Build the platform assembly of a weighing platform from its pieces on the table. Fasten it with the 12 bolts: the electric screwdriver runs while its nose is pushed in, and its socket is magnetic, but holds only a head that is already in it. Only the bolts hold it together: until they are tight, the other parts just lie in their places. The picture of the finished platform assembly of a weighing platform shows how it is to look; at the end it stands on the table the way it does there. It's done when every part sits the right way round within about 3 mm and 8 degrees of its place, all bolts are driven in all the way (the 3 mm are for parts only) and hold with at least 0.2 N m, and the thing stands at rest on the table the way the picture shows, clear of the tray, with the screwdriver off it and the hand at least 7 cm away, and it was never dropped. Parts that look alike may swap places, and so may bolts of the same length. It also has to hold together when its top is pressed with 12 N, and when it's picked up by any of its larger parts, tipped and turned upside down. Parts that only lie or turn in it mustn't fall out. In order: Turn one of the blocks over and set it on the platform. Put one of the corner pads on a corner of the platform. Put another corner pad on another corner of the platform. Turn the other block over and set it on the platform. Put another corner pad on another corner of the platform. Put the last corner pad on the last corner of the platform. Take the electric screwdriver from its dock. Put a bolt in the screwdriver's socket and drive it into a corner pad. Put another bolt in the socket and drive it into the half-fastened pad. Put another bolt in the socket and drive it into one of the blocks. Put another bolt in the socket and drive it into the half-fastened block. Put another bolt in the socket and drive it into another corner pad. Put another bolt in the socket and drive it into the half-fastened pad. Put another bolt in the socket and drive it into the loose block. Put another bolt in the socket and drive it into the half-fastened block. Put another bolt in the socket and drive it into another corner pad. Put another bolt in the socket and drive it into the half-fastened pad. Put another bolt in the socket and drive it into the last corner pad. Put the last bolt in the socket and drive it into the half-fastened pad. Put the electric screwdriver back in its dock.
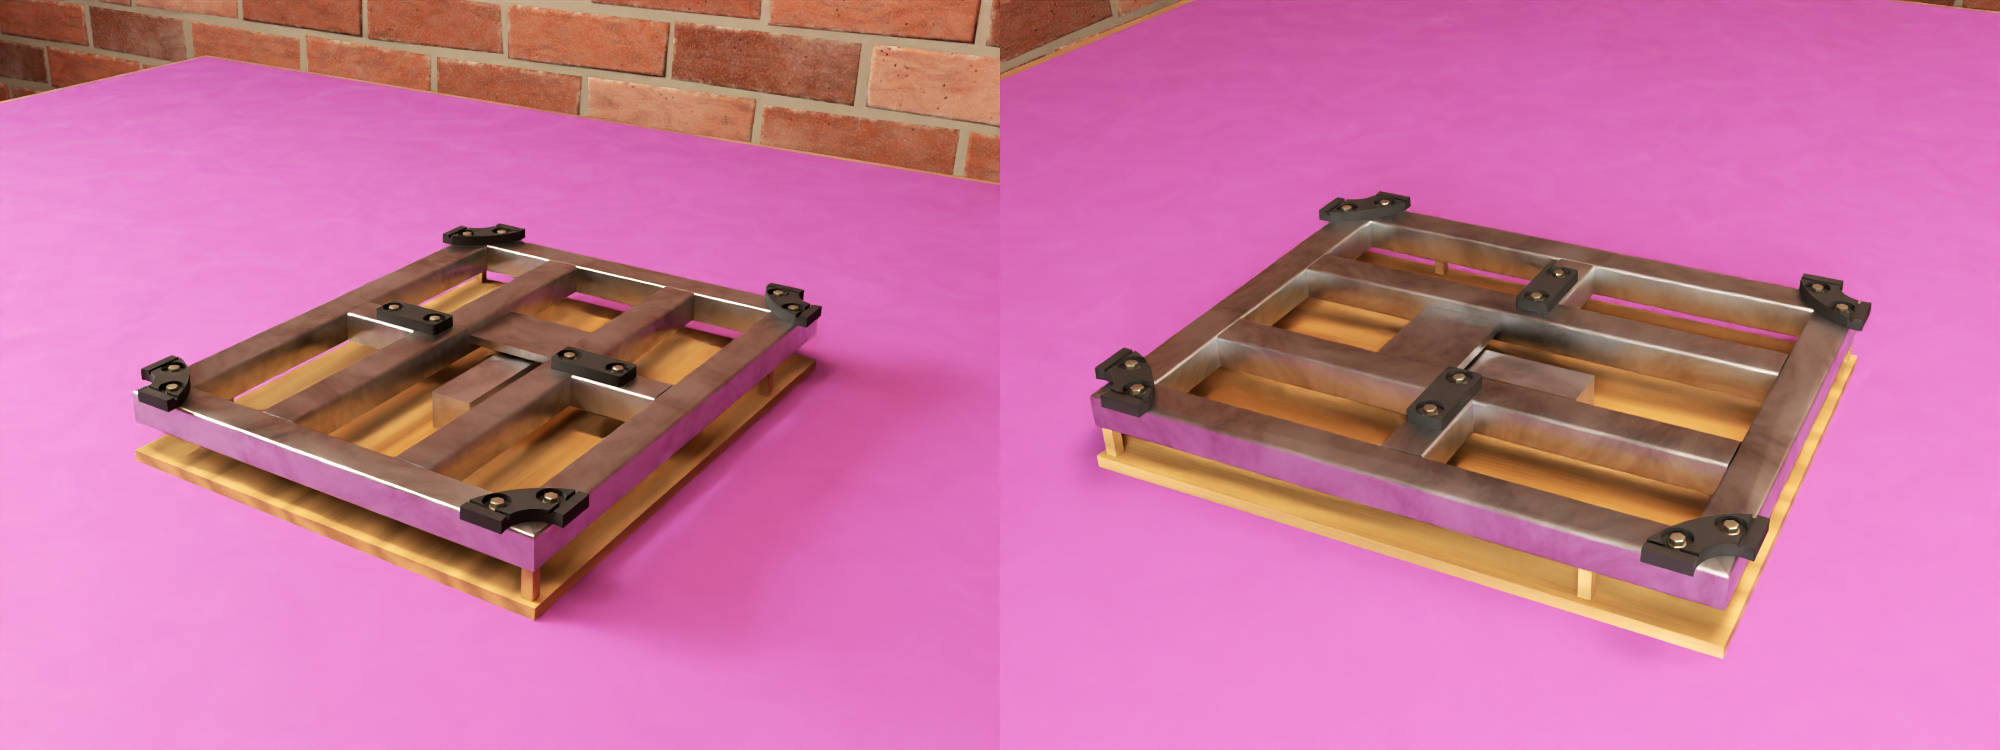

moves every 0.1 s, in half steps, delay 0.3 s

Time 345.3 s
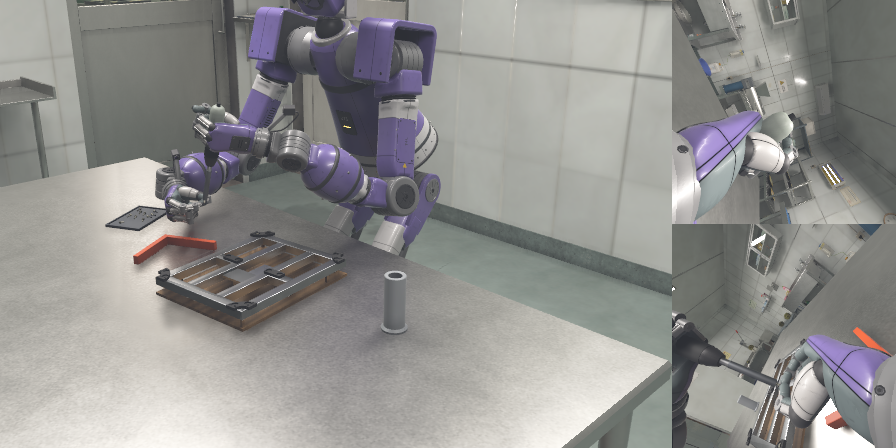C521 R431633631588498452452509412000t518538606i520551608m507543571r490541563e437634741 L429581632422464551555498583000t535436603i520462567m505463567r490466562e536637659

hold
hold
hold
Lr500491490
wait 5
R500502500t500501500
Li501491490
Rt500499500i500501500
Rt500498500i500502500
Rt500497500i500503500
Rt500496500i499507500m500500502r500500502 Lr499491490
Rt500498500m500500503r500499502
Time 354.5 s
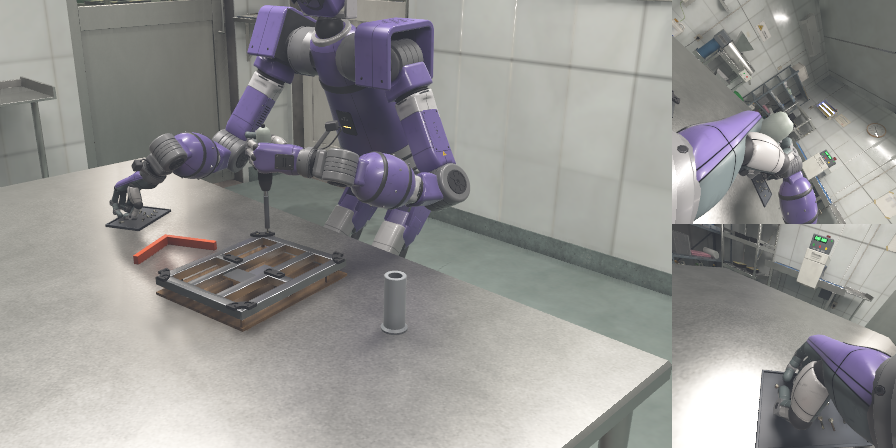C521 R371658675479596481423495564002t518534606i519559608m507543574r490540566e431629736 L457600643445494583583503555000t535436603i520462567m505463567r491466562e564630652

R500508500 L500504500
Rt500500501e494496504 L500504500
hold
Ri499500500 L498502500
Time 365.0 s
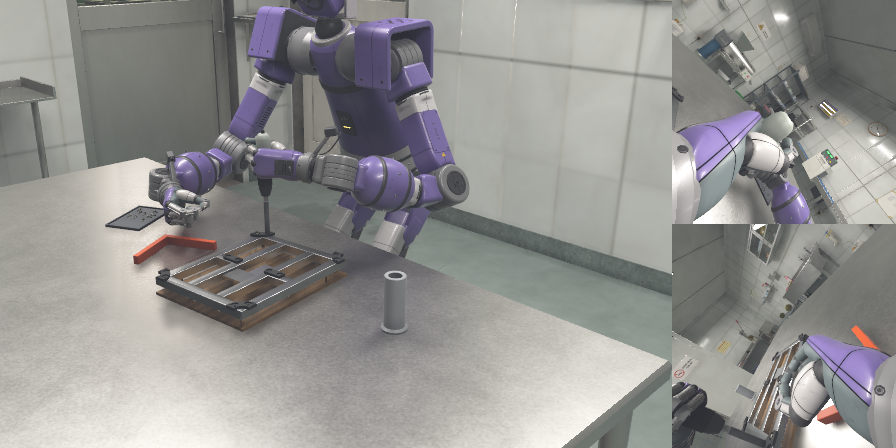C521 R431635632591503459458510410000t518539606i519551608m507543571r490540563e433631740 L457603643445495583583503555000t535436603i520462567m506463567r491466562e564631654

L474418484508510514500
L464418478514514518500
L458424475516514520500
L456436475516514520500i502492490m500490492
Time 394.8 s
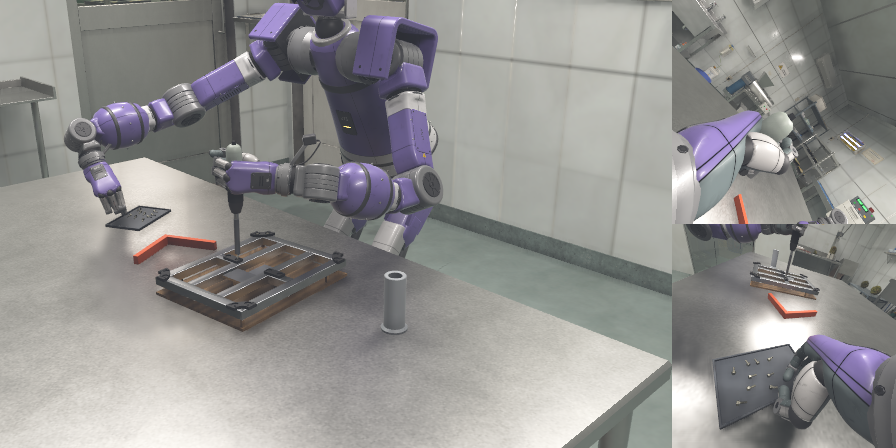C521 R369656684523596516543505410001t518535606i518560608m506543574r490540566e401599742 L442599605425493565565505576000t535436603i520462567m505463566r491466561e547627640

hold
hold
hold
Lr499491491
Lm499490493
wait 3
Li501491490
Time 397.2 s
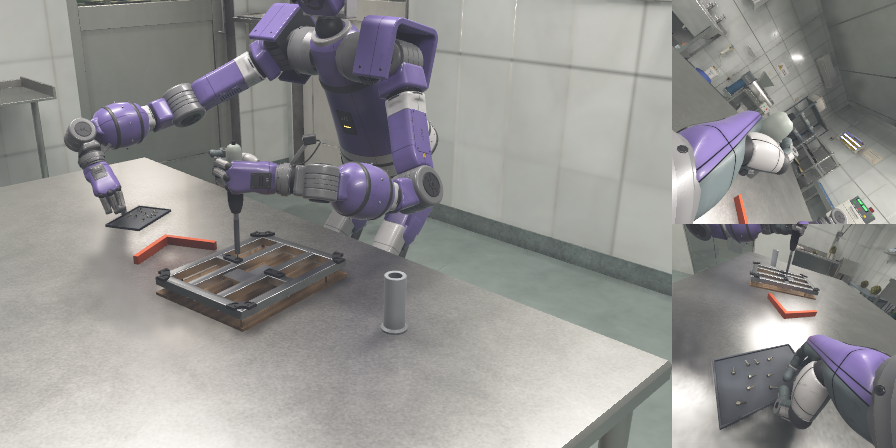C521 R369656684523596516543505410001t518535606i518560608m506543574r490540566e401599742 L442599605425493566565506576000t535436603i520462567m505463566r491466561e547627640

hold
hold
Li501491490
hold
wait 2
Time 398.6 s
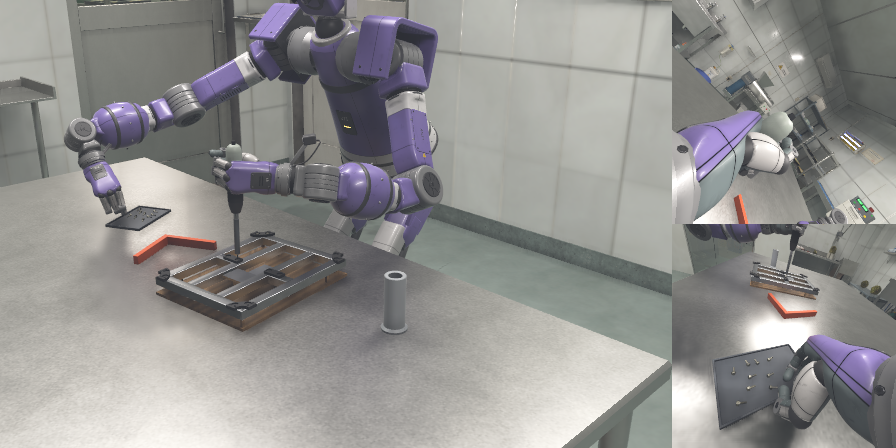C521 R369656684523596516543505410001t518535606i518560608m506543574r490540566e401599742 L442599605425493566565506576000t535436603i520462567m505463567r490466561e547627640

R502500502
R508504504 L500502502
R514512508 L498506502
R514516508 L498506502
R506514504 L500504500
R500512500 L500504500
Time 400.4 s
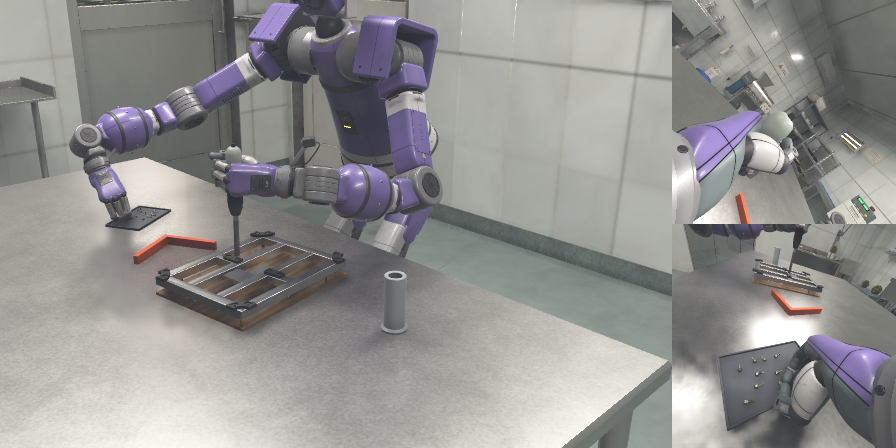C521 R372660685523596516543505410000t518539606i519554607m506543574r490540566e402602744 L442601606425494566565506576000t535436603i520462567m506463567r490466561e547628641

Ri500499499m500500498r500500498
hold
Rm500500498r500500498
Rm500500498 Li501491490
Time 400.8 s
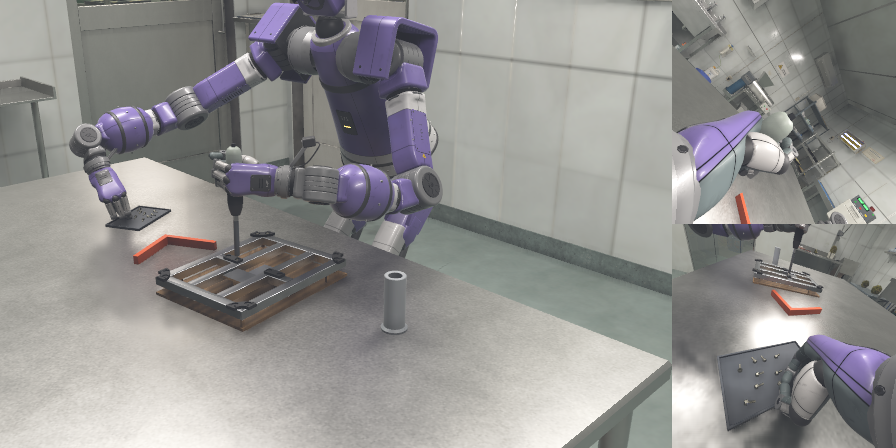C521 R372660685523596516543505410000t518540606i519553608m506543574r490540566e402602744 L442601606425494566565506576000t535436603i520462567m506463566r490466561e547628641

Rr500501499
Lr500491490
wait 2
Li502491491
hold
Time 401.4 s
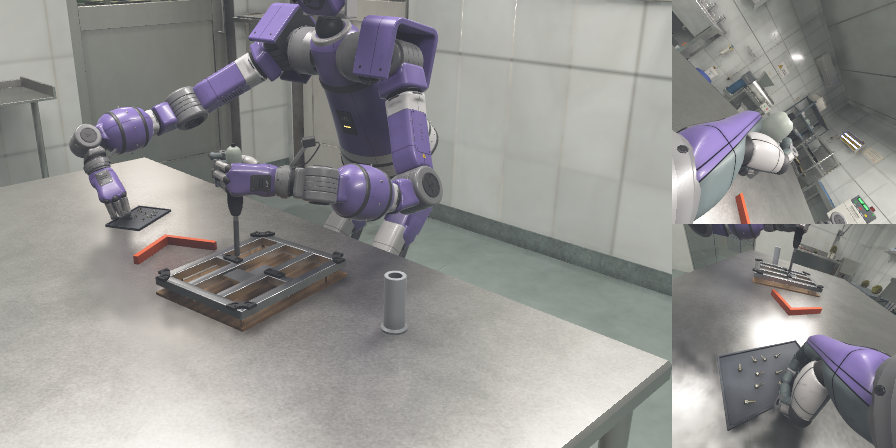C521 R372660685523596516543505410000t518539605i519552607m506543571r490541563e402602744 L442601606425494566565506576000t535436603i520462567m506463566r490466561e547628641

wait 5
Li501491490r499491490
hold
hold
hold
hold
Lm499490493
Li500491491
hold
hold
hold
Lr499491491
hold
Li501491490
Lm500490492
hold
hold
hold
Li502491490r499492490
hold
Lm501490493
hold
hold
hold
hold
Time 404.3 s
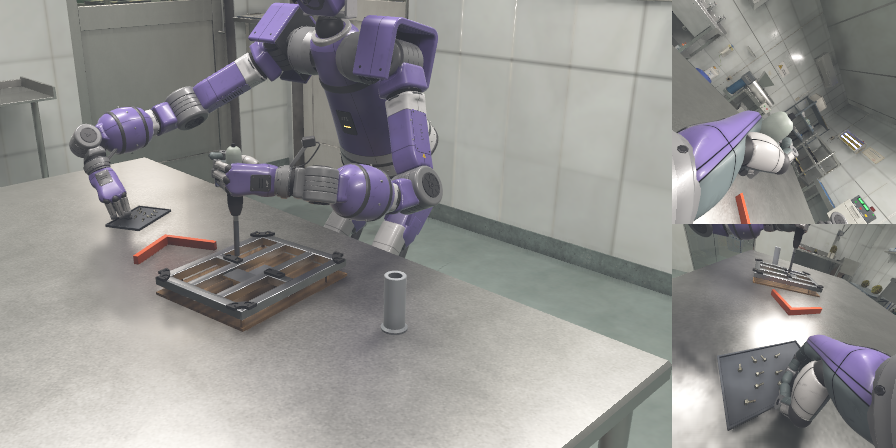C521 R372660685523596516543505410000t518539605i519552607m506543571r490541563e402602744 L442601606425494566565506576000t535436603i520462567m506463567r490466561e547628641

Lm499490492
Li501491490
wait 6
L500502498
L500500498i500491491
L500496498
L500494500
Rt500501500 L500494500
hold
hold
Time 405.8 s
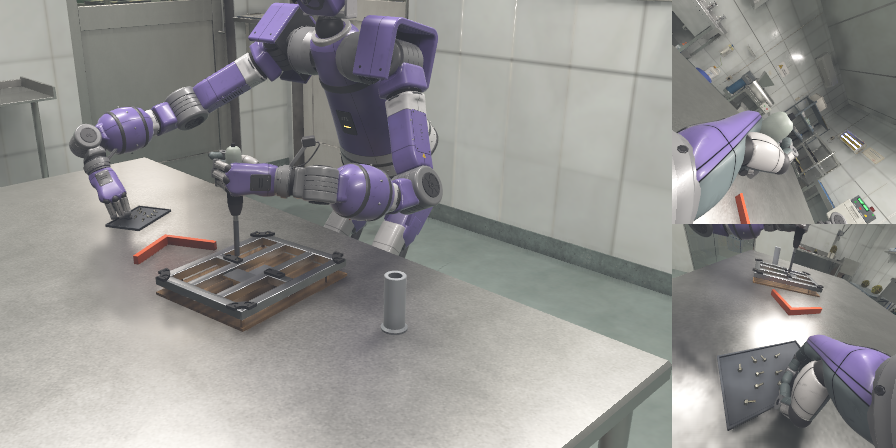C521 R372660685523596516543505410000t518539605i519552607m506543571r490541563e402602744 L442601606425494566565505576000t535436603i520462567m505463566r490466561e547627640

Li501491490
hold
hold
Li502491490
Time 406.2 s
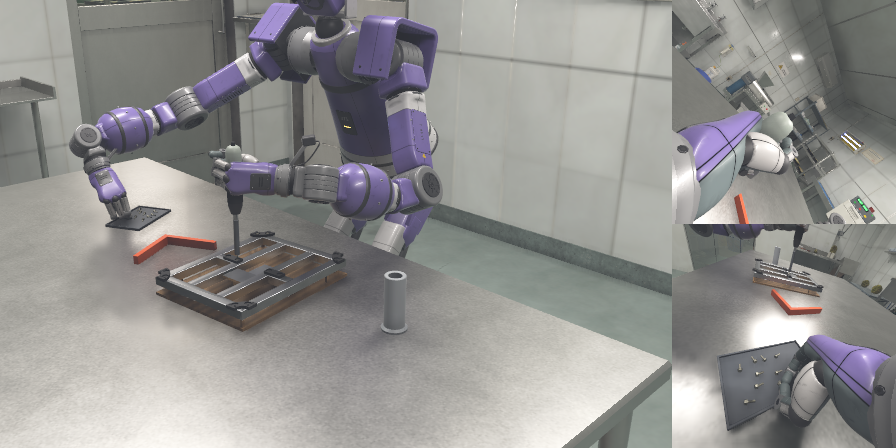C521 R372660685523596516543505410000t518539606i519552607m506543571r490541563e402602744 L442600605425493566565506576000t535436603i520462567m505463566r490466561e547627640

hold
Lr500491491
hold
Lm501490493
hold
hold
Lm500490493
Li501491491
hold
hold
hold
Lm499490493
hold
hold
hold
Lm500490492
Lr499491490
Li501491490
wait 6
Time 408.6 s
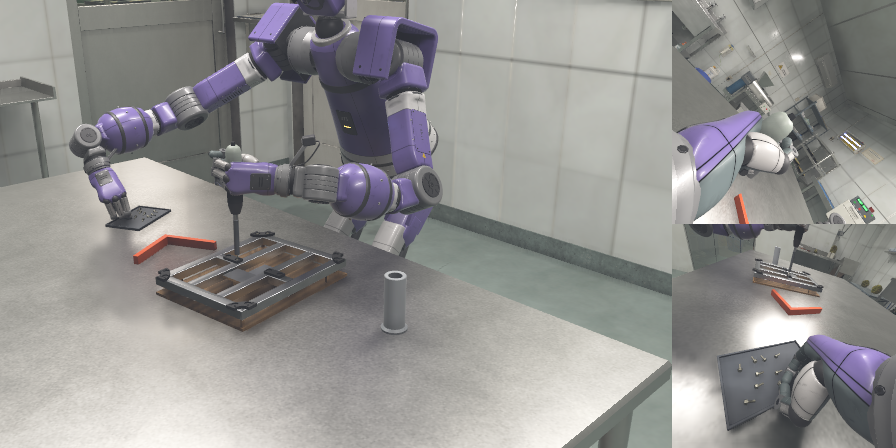C521 R372660685523596516543505410000t518539606i519552607m506543571r490541563e402602744 L442600605425493566565506576000t535436603i520462567m505463566r491466561e547627640

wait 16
L502500498
hold
L502502498
Rt499501500 L500504500r499491491
L500504500
L500504500
hold
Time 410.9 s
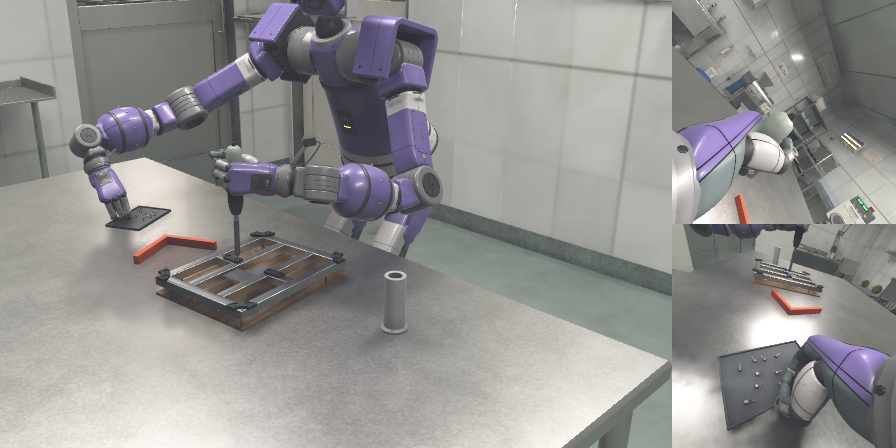C521 R372660685523596516543505410000t518539606i519552607m506543571r490541563e402602744 L442600605425493566565506576000t535436603i520462567m505463566r491466561e547627640

hold
hold
hold
hold
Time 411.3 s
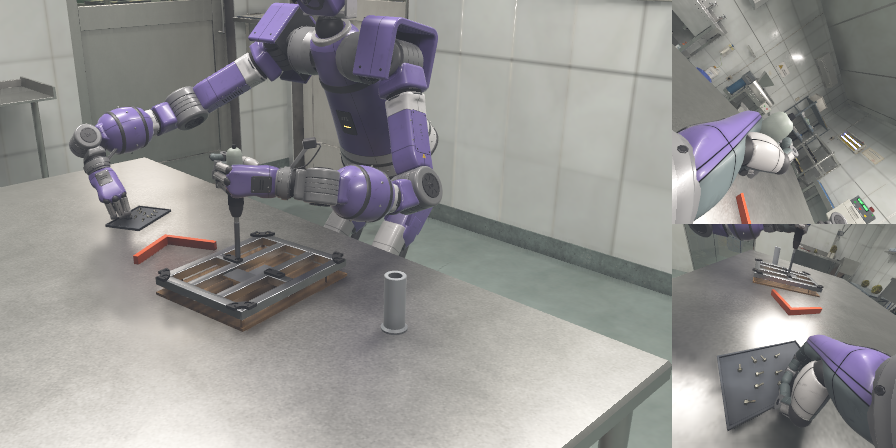C521 R372660685523596516543505410000t518539606i519552607m506543571r490541563e402602744 L442601605425493566565506576000t535436603i520462567m505463566r490466561e547628641

Lm501490493
hold
R500498500 L500500500
R500484500 L500504500
R502466498500500498500 L498510502
R512444488502504494500 L498512502m500490493
R526434476506512486500 L496516502
R541440457512520478500 L496514502m499490492
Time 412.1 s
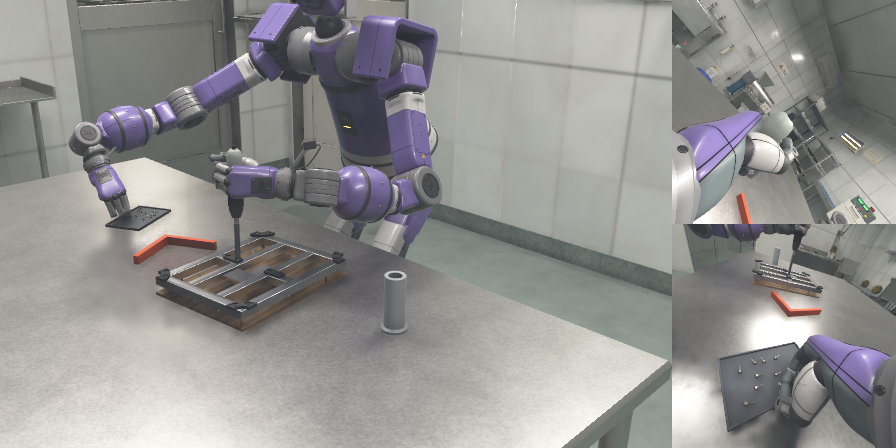C521 R372658685523596517543505410000t517539606i519552607m506543571r490541563e402602745 L442602605425493565565506576000t535436603i520462567m506463567r490466561e547628641

R555456443514524470500 L498510502
R565470435513530462500
R571482431513536454500e514518474 L500510500502500500500
R569492433511538452500
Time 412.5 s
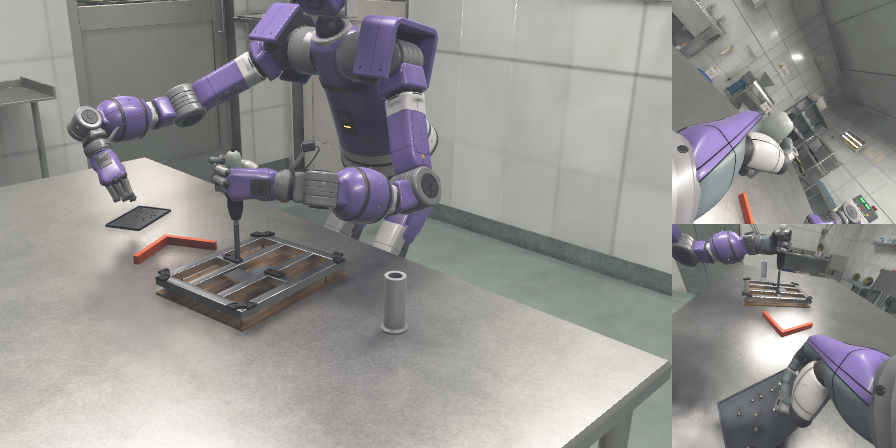C521 R379645678536591519534506406000t517539606i519552607m506543571r490541563e401600744 L442603606425495565565506576000t535436603i520462567m506463567r491466561e546628642

R569496435507538452500
R571496435503538452500t501501500
R569494437501538454500
R571494437499538452500
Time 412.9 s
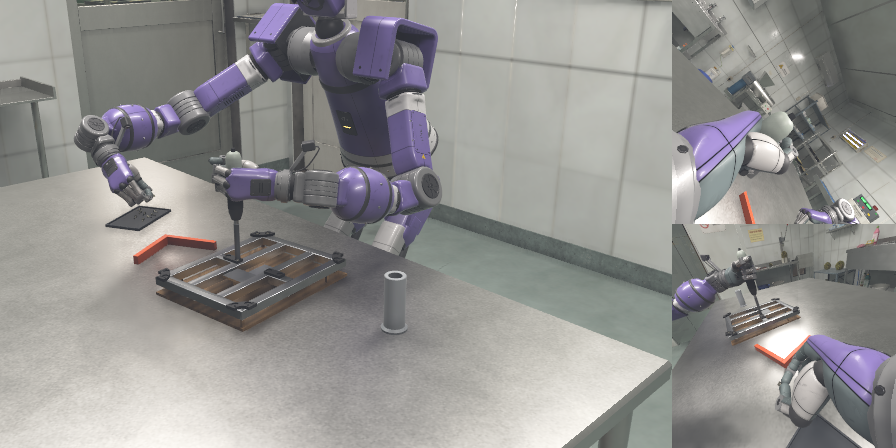C521 R395640663569572512510507401000t517539606i519552607m506543571r490541563e403604738 L442603606424495565565506576000t535436603i520462567m505463566r491466562e547628641

R573496437495538452500
R569498441493538452500i500499500
R565498447491536454500t500501499
R559498453489532460500 L500510500r499491490
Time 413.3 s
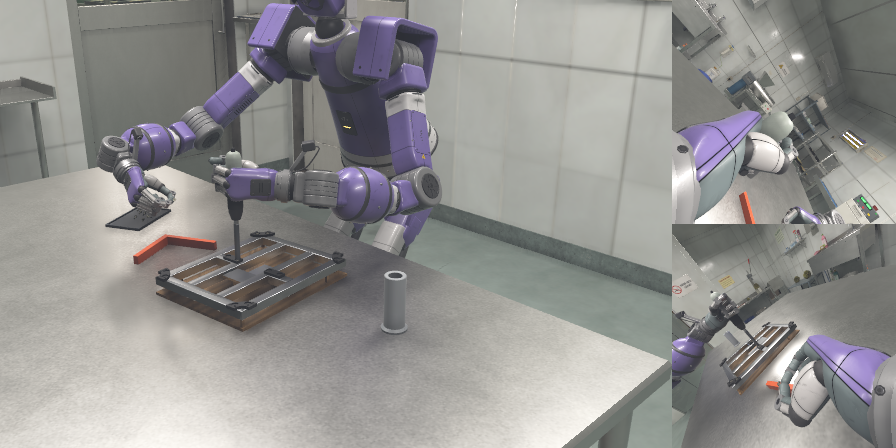C521 R412638649590543490485509402000t518539606i519552607m506543571r490541563e412614738 L442603606424495565565506576000t535436603i520462567m505463566r491466562e547628641

R551498461490526470500e554538509
R542498469492518478500
R528498478496510488500
R514500486498506494500
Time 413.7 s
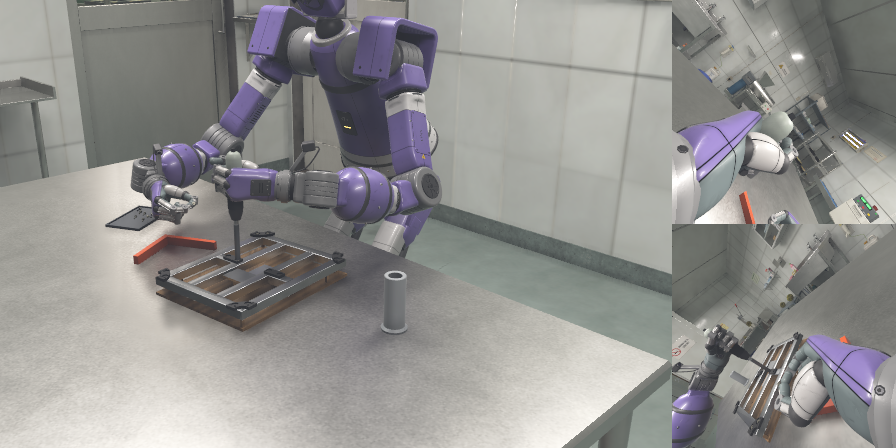C521 R425636637593512465464510407000t518539606i519552608m506543571r490541563e425627740 L442604606424495565565506576000t535436603i520462567m505463566r490466561e547628641

hold
L500510500m500490493
hold
R500502500
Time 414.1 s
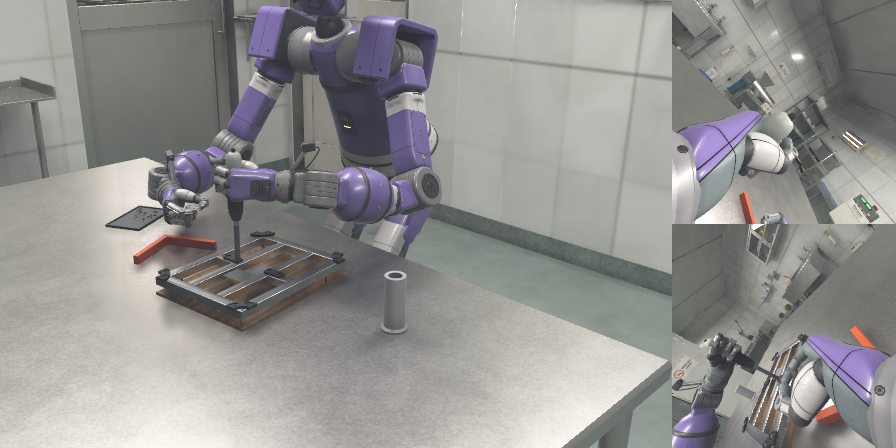C521 R430635632591503458458511410000t518539606i519552608m506543571r490541563e431631740 L442604606425495565565506576000t535436603i520462567m505463566r490466561e547628642

hold
hold
hold
Li500491490
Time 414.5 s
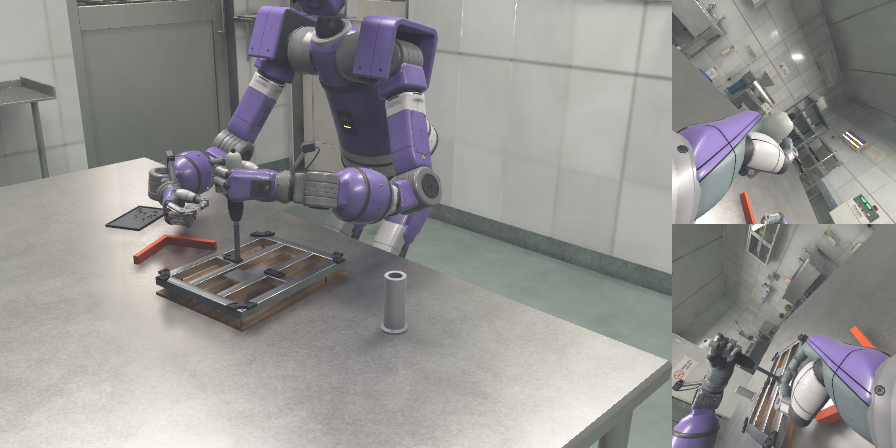C521 R430635632591503458458511410000t518539606i519552608m506543571r490541563e431631740 L442604606425495565565506576000t535436603i520462567m506463567r490466562e547628642

hold
hold
hold
L500510500i501491490m500490492
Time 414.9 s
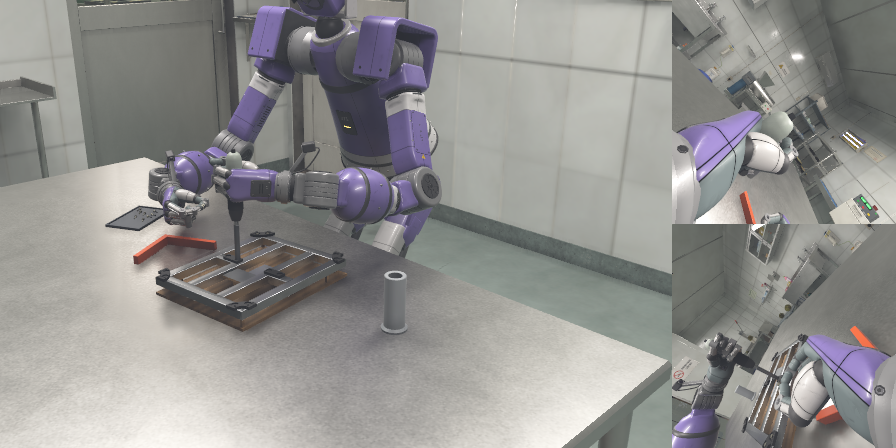C521 R430635632591503458458511410000t518539606i519552608m506543571r490541563e431631740 L442604606425495565565506576000t535436603i520462567m506463567r490466562e547628642

hold
hold
hold
hold
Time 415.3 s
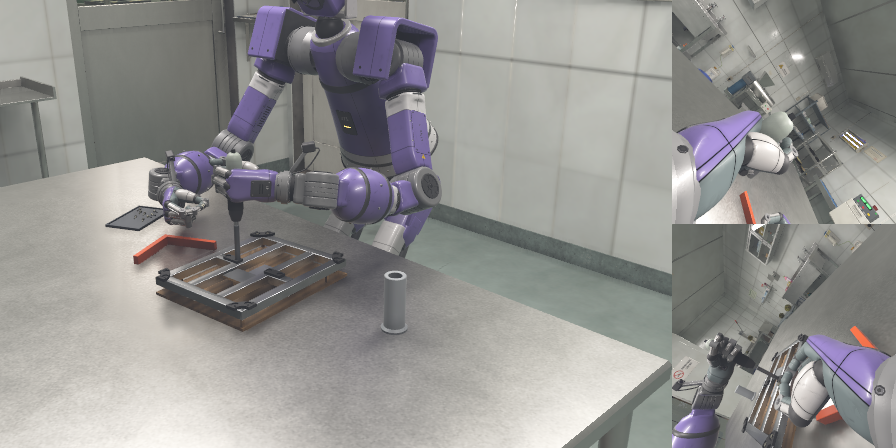C521 R430635632591503458458511410000t518539606i519552608m506543571r490541563e431631740 L442604606425495565565506576000t535436603i520462567m506463567r490466562e547628642

hold
hold
hold
Li502492490
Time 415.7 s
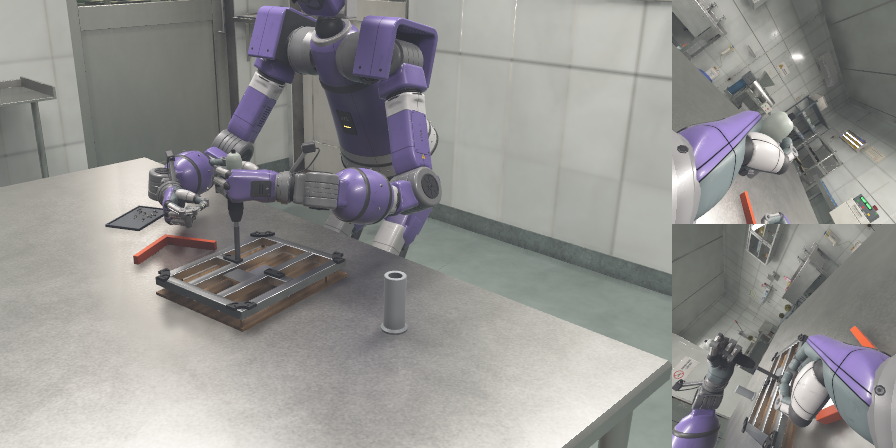C521 R430635632591503458458511410000t518539606i519552608m506543571r490541563e431631740 L442604606425495565565506576000t535436603i520462567m506463566r490466561e547628642

Rt500501500
hold
hold
hold
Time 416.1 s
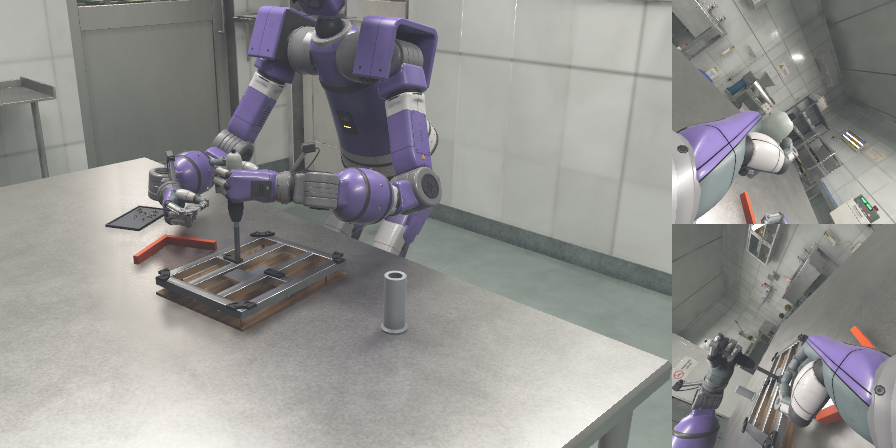C521 R430635632591503458458511410000t518539606i519552608m506543571r490541563e431631740 L442604606424495565565506576000t535436603i520462567m506463566r490466562e547628642

Li501491490
hold
hold
hold
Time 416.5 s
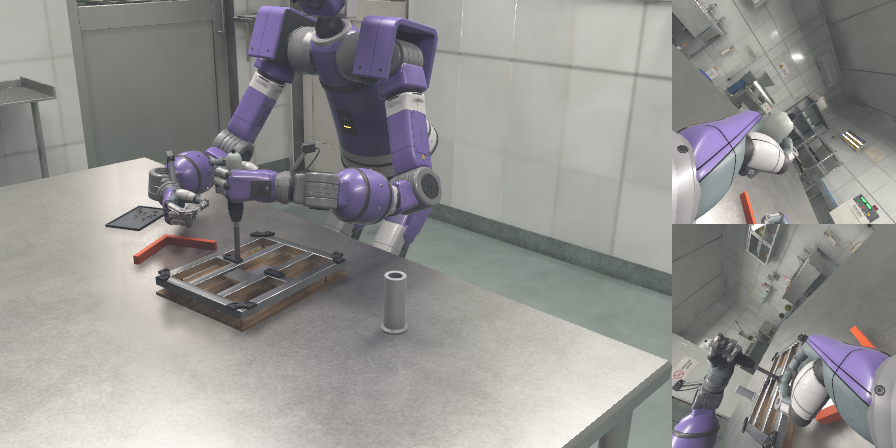C521 R430635632591503458458511410000t518539606i519552608m506543571r490541563e431631740 L442604606425495565565506576000t535436603i520462567m506463566r490466562e547628642

hold
Lm499490492
hold
hold
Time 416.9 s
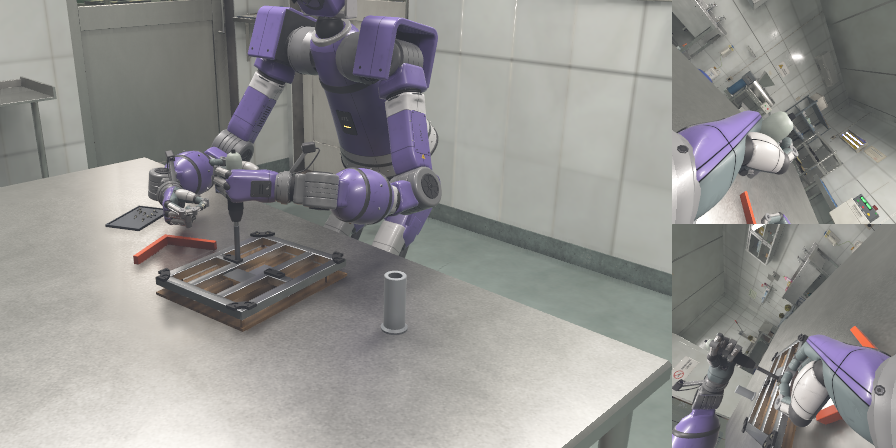C521 R430635632591503458458511410000t518539606i519552608m506543571r490541563e431631740 L442604606425495565565506576000t535436603i520462567m506463566r490466561e547628642

Li500491490
hold
hold
hold
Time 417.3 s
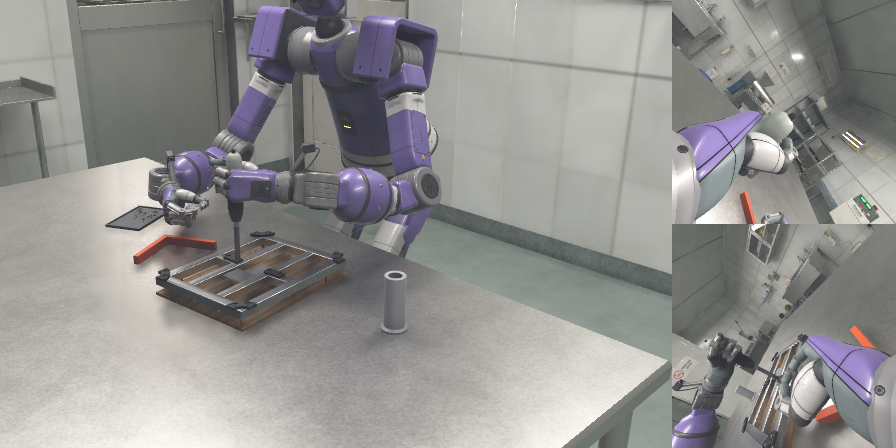C521 R430635632591503458458511410000t518539606i519552608m506543571r490541563e431631740 L442604606425495565565506576000t535436603i520462567m505463566r490466561e547628642

Li501491490m500490493
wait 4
Lr500492490
hold
hold
Li502491490
hold
Lm500490492
hold
hold
hold
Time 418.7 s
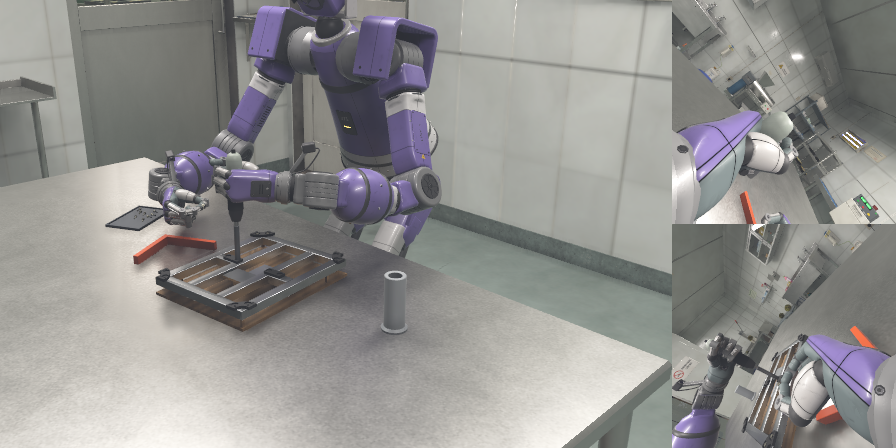C521 R430635632591503458458511410000t518539606i519552608m506543571r490541563e431631740 L442604606425495565565506576000t535436603i520462567m505463566r491466561e547628642

hold
hold
Li501491490
Lr499491490
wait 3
Li500491490m500490493
hold
hold
L500506498
L502500498
L504492498
L504486498
L502470498i501491491
L500450500500502500500
